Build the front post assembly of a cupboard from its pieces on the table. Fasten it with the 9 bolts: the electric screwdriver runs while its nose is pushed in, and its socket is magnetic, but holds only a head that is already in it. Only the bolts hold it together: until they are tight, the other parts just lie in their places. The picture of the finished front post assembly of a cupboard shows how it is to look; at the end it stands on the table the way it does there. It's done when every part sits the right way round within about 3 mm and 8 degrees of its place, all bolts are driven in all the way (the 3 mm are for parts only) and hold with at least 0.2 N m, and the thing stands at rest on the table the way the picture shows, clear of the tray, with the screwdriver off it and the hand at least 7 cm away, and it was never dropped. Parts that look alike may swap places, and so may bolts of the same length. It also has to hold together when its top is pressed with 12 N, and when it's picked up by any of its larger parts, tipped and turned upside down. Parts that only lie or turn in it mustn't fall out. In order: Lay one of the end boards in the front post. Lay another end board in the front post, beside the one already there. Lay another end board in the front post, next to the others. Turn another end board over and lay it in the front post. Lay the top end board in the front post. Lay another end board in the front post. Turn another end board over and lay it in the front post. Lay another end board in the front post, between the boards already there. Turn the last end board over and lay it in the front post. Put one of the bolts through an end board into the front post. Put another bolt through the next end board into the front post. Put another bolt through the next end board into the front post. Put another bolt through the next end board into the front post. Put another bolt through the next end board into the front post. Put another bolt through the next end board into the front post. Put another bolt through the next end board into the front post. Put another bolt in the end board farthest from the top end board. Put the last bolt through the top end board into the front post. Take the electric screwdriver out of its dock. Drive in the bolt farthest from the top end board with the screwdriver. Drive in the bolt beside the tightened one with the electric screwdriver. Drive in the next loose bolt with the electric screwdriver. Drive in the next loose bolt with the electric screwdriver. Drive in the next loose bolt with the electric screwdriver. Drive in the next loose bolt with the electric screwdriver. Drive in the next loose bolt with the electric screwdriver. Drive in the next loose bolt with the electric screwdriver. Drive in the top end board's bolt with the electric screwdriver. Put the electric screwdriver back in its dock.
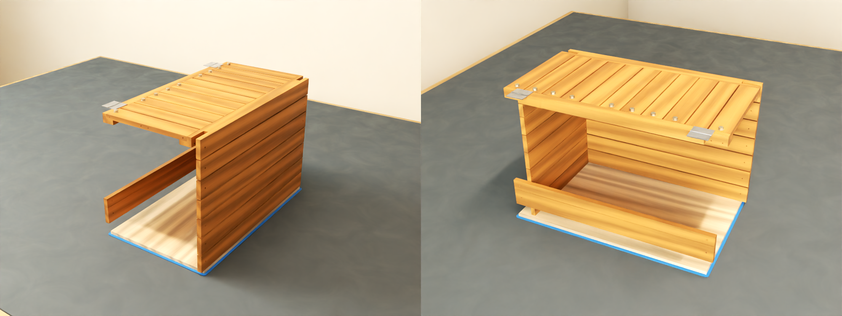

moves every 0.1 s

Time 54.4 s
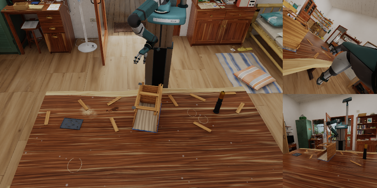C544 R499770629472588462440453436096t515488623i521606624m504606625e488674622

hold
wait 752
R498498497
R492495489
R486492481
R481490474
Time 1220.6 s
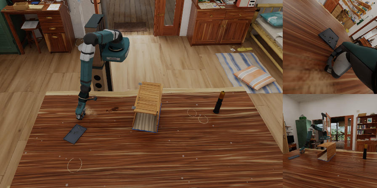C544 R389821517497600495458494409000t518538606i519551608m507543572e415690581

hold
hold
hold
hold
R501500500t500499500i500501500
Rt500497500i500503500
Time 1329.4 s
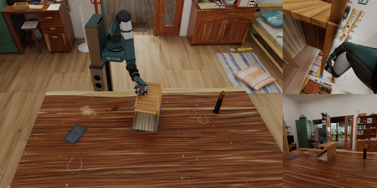C544 R499767525477545414595491470000t518539607i519552608m506544572e471659602

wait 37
R500499500
hold
hold
hold
hold
hold
hold
hold
hold
hold
hold
hold
hold
hold
hold
hold
hold
hold
hold
hold
hold
hold
hold
hold
hold
hold
hold
hold
hold
hold
hold
R500501500
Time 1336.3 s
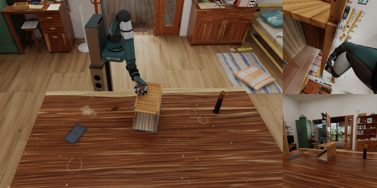C544 R499767525477545414595491470000t518539607i519552608m506544572e471658602

hold
hold
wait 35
Ri500499500
Ri500499500
Rt500498500i500502500
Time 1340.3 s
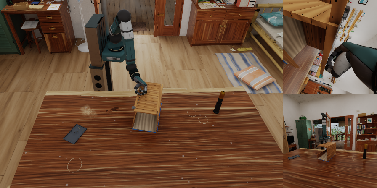C544 R499767525477545414595491470000t518539607i519552608m506544572e471659602

Rt500496500i500504500
Rt500492500i499510500
Rt499489499i498516500m500500501
Rt499490499m500500502
Rt500493500
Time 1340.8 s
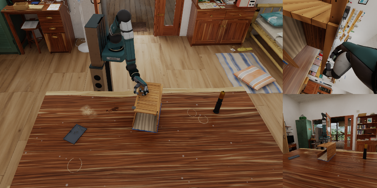C544 R499767525477545414595491470014t517527606i517569608m506544573e471659602

Rt500496501
Rm500500501
hold
hold
hold
hold
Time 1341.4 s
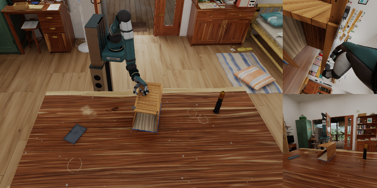C544 R499767525477545414595491470017t517524607i517570608m506544574e471659602

hold
hold
hold
hold
hold
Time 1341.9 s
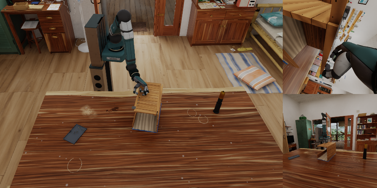C544 R499767525477545414595491470017t517524607i517570608m506544574e471659602

hold
hold
hold
hold
hold
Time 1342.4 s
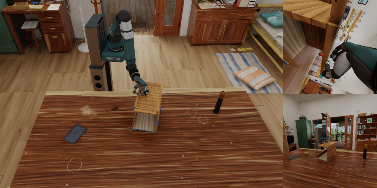C544 R499767525477545414595491470017t517524607i517570608m506544574e471659602

hold
hold
hold
hold
hold
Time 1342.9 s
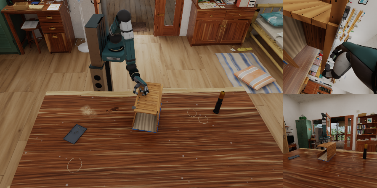C544 R499767525477545414595491470017t517524607i517570608m506544574e471659602

hold
hold
hold
hold
hold
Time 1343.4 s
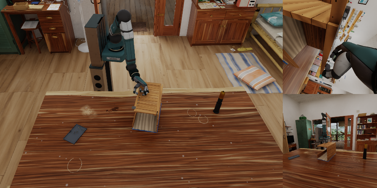C544 R499767525477545414595491470017t517524607i517570608m506544574e471659602

hold
hold
hold
hold
hold
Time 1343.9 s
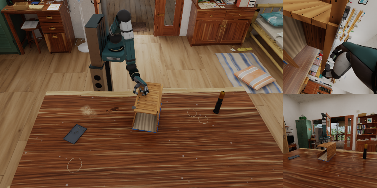C544 R499767525477545414595491470017t517524607i517570608m506544574e471659602

hold
hold
hold
hold
hold
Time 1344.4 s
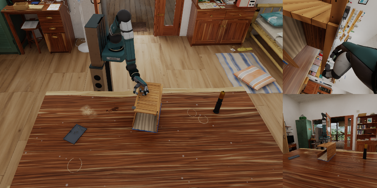C544 R499767525477545414595491470017t517524607i517570608m506544574e471659602

hold
hold
hold
hold
hold
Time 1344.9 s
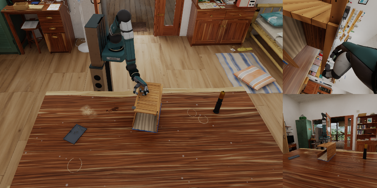C544 R499767525477545414595491470017t517524607i517570608m506544574e471659602

hold
hold
hold
hold
hold
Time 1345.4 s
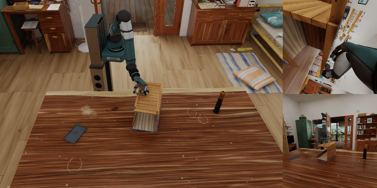C544 R499767525477545414595491470017t517524607i517570608m506544574e471659602

hold
hold
hold
hold
hold
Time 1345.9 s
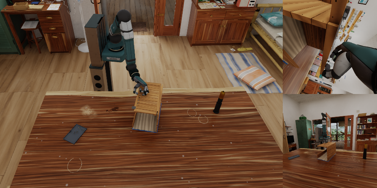C544 R499767525477545414595491470017t517524607i517570608m506544574e471659602

hold
hold
hold
hold
hold
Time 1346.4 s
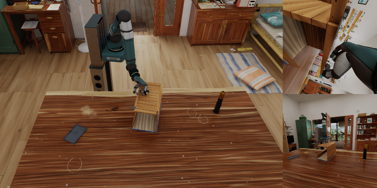C544 R499767525477545414595491470017t517524607i517570608m506544574e471659602

hold
hold
hold
hold
hold
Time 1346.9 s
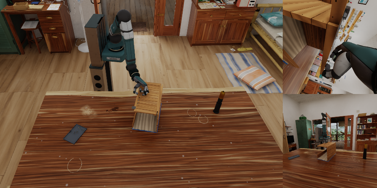C544 R499767525477545414595491470017t517524607i517570608m506544574e471659602

hold
hold
hold
hold
hold
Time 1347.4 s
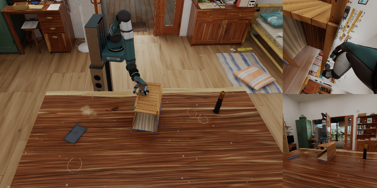C544 R499767525477545414595491470017t517524607i517570608m506544574e471659602

hold
hold
hold
hold
hold
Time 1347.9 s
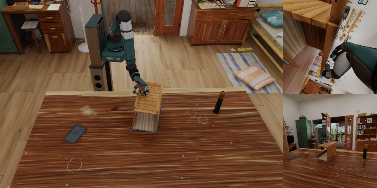C544 R499767525477545414595491470017t517524607i517570608m506544574e471659602

hold
hold
hold
hold
hold
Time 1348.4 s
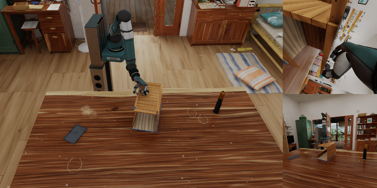C544 R499767525477545414595491470017t517524607i517570608m506544574e471659602

hold
hold
hold
hold
hold
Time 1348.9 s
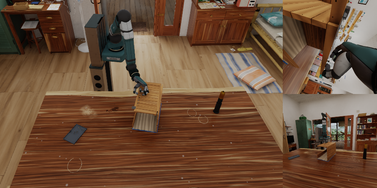C544 R499767525477545414595491470017t517524607i517570608m506544574e471659602

hold
hold
hold
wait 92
R500499500
R500493500
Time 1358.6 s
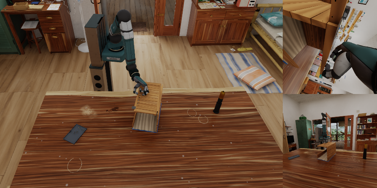C544 R499767525477545414595491470017t517524607i517570608m506544574e471658602

R500486500501500500500
R498484499503502498500
R495486498505503497500t500499500
R494490496507504495500
R494494494508506494500t500498500i500501500
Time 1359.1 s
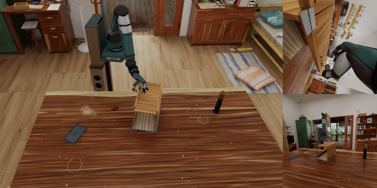C544 R497760524476553419593488465018t517524607i517570608m506544574e467653608

R492496493510507492500
R491498493512509491500t500498500i500502499
R490498493512509491500
R489498493512510491500t499498500i499502500
R488497492512510491500
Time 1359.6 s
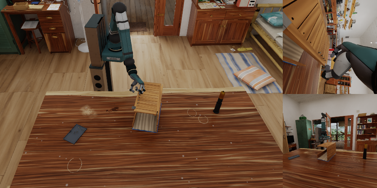C544 R491760521475573436583482447022t517521607i517572608m506544574e463650611

R488497493512511491500t499498500i499502500
R488498493512511491500t500499500i500501500
R489499493511511491500t500499500i500502500
R489499493511511491500t500499500i500501500
R489499493511512492500t500498500i500502500
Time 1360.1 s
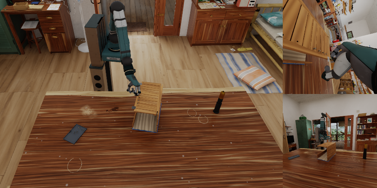C544 R486760518478588458567483428025t516519607i516575608m506544574e460649612

R489500494511512492500i500501500
R488502494510512492500i500501500
R489504494510513492500
R489507494510513492500t500499500i500501500
R488510494510513492500
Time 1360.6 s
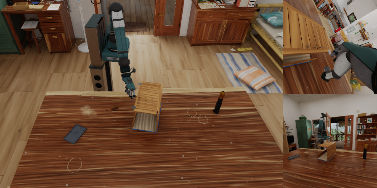C544 R480763516485597480545489412027t517518607i516576608m506544574e458650610

R488512494509513492500i500501500
R488516494509513493500
R487521494509514493500
R487527494509514493500
R487533494509514493500
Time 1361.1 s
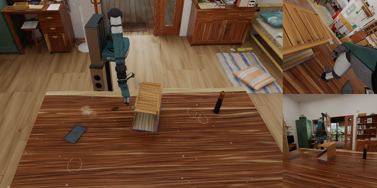C544 R474774514497600500520500402028t517517607i516577608m506544574e457655601

R487537494508514494500
R487539495508514494500
R488537496507514494500
R489533496506512495500
R491526497505509497500
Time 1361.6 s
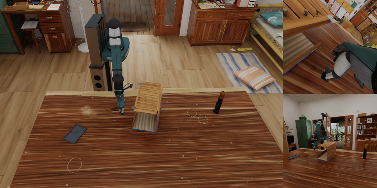C544 R469794512509599513497513401028t517517607i516577608m506544574e455667589

R493518499503506498500
R496509500501504499500
hold
R500500500500500500500
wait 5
B499500500
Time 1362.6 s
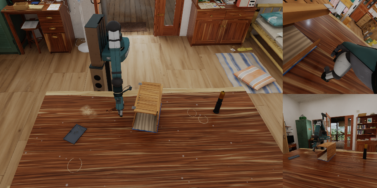C544 R468797512511598514493515401028t517517607i516577608m506544574e455671586

B492500502
R502500501 B479500506
R504500502500499500500 B464500511
R507499503500498500500 B452499515
R509499504500498500500 B445499518
